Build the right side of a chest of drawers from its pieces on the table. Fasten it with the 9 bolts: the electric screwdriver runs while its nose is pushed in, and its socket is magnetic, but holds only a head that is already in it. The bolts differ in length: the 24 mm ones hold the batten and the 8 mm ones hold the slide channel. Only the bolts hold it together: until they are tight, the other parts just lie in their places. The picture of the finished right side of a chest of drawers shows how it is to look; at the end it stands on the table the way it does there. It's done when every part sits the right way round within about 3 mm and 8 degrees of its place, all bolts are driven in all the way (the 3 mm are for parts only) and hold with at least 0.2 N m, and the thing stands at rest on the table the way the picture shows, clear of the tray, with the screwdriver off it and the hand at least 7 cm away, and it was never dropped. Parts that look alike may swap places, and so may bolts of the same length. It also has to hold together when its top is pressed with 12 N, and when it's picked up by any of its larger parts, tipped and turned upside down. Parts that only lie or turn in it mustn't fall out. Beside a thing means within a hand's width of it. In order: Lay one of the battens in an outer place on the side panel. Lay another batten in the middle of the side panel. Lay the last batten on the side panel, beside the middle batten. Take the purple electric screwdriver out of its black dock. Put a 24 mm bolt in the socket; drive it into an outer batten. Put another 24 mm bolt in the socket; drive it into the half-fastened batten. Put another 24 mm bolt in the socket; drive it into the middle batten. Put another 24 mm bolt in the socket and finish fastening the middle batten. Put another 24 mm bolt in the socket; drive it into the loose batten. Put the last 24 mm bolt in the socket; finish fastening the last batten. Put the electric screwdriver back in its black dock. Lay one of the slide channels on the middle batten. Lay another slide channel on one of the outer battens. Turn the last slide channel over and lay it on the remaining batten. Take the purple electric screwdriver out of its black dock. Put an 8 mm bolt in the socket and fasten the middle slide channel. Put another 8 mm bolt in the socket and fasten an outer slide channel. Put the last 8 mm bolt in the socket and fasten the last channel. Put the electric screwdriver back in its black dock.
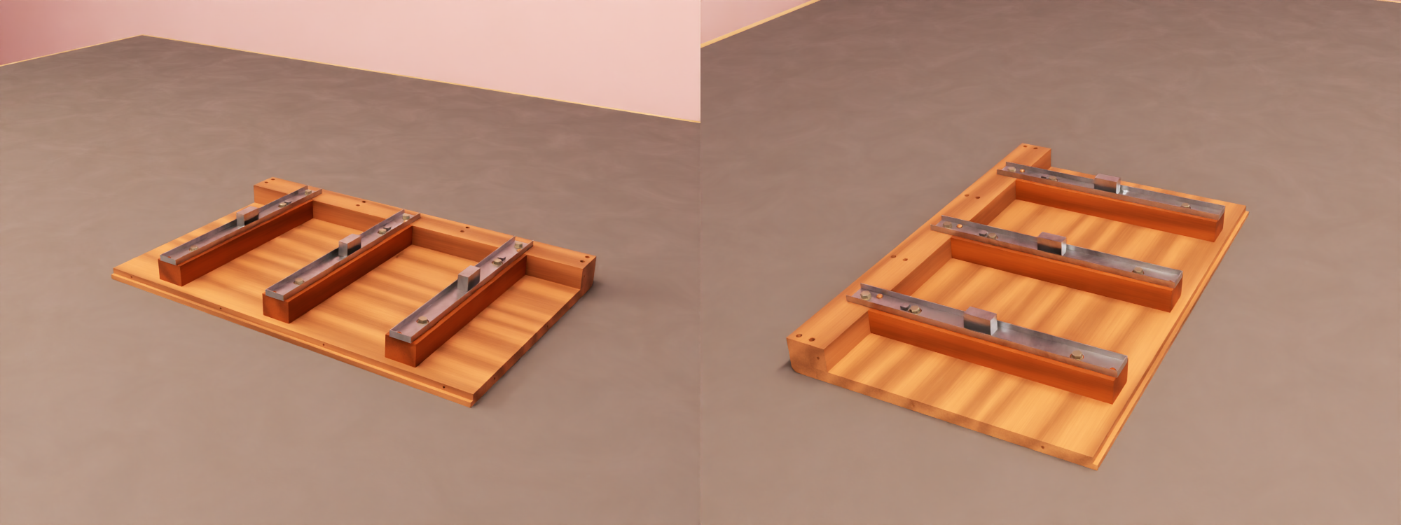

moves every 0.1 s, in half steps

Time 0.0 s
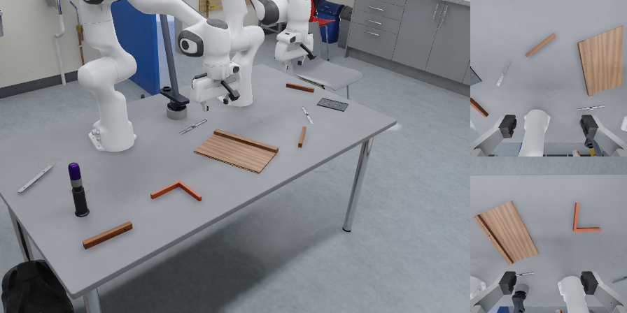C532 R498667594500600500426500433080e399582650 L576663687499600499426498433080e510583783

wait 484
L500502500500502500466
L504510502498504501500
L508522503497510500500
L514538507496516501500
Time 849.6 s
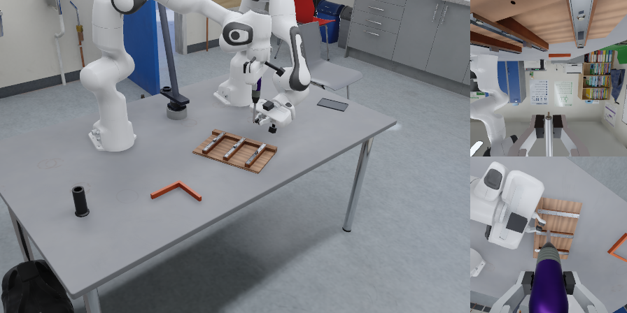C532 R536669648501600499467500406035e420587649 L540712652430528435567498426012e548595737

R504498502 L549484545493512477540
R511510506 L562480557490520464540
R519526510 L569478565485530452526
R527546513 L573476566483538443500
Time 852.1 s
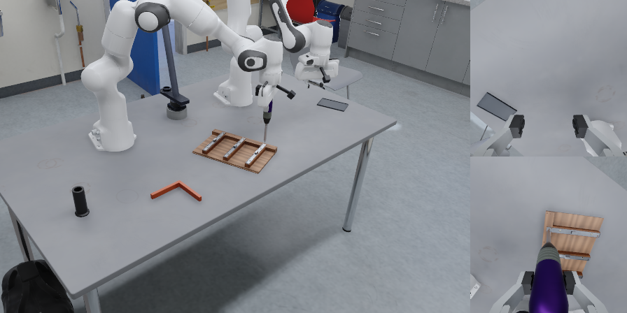C532 R549695653501600499467499406035e439599644 L608696712498600499405498469060e527581772

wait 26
R500500500
R499502498
R499506498
R499508496
R499510498
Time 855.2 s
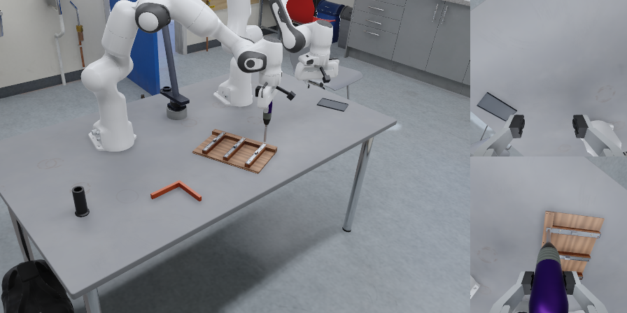C532 R549697653501600499467499406035e440599644 L608696712498600499405498469060e527581772

R499508498
R500508500
R500506500
R500506500
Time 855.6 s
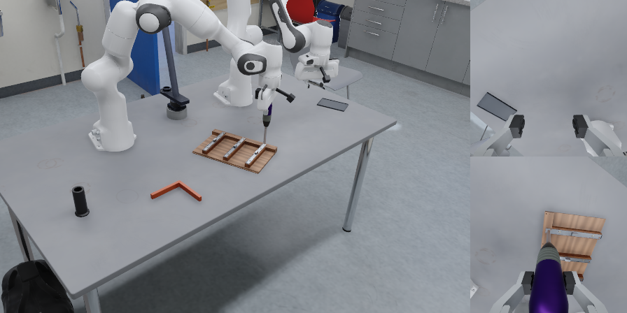C532 R549699653501600499467499406035e440600644 L608696712498600499405498469060e527581772

R500504500
R500504500
R500502500
hold
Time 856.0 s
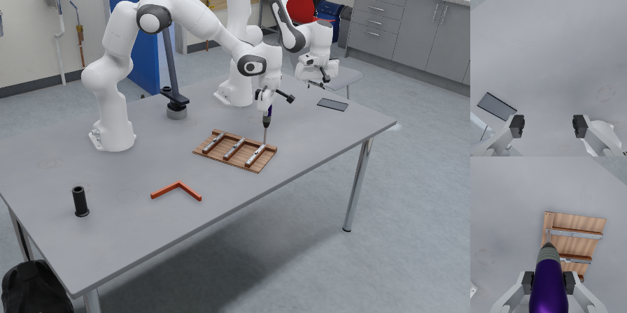C532 R549700653501600499467499406035e441600644 L608695712498600499405498469060e527581772

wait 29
R500502500
R500506500
R500510500
hold
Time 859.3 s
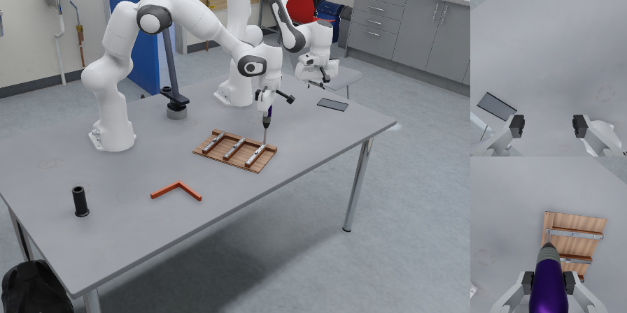C532 R549700653501600499467499406035e441600643 L608695712498600499405498469060e527581772

R500510500
hold
R499510498
R499510498
